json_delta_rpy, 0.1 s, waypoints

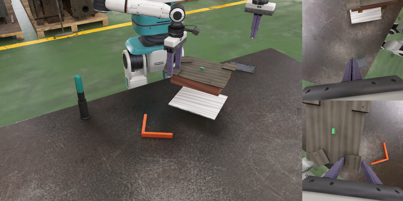R 476 -86 198, 0 0 -100, 64 -77 0, 70. L 399 390 263, 0 1 -100, -76 -65 -1, 2. Base. Camera 1434 -548 802, -76 28 -59, 35 94 0

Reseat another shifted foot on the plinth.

{"right": {"position": {"x": -1.2, "y": -0.2, "z": 25.1}, "rotation": {"roll": 0.2, "pitch": 0.0, "yaw": 0.0}, "grip": 0.54}, "left": {"position": {"x": 0.0, "y": 0.0, "z": 0.3}, "grip": 0.00}, "base": {"forward": -0.1, "left": 0.1, "turn_left": 0.0}}
